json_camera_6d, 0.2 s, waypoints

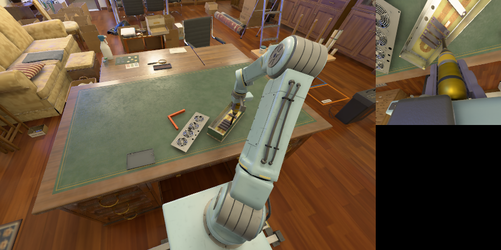R 257 -95 842, -2 63 77, 97 -17 16, 33. Base. Camera 1523, 0 -65 -76
{"arm": {"position": [0.257, -0.095, 0.842], "rotation": [-0.230, -0.755, 0.614, 0.973, -0.168, 0.157], "gripper": 0.033}, "base": [0.000, 0.000, 0.000]}

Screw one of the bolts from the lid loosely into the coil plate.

{"arm": {"position": [0.257, -0.093, 0.845], "rotation": [-0.230, -0.755, 0.614, 0.973, -0.169, 0.156], "gripper": 0.000}, "base": [0.000, 0.000, 0.000]}
